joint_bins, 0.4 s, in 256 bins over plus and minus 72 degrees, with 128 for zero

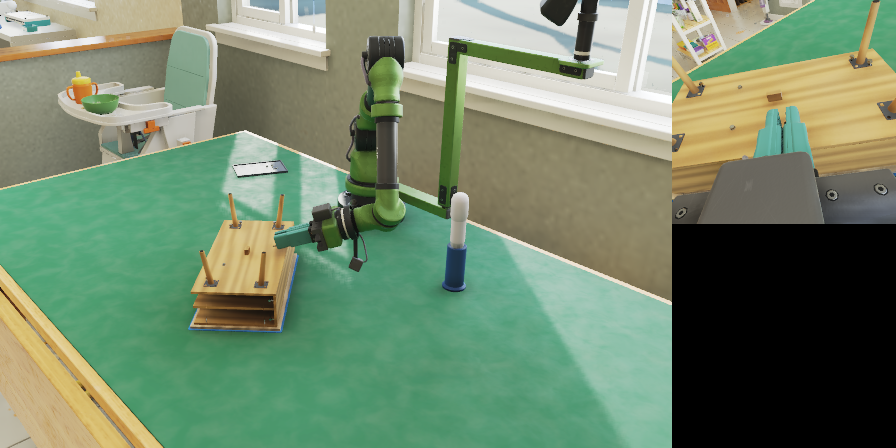R joints -52 38 -1 119 -106 91 129, 376 133 104, 69 -67 -29, -69 -72 1, 6. Camera 1105 1139 717, -59 -68 -42, -76 66 0

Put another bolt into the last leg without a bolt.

143 115 134 114 149 109 80 0
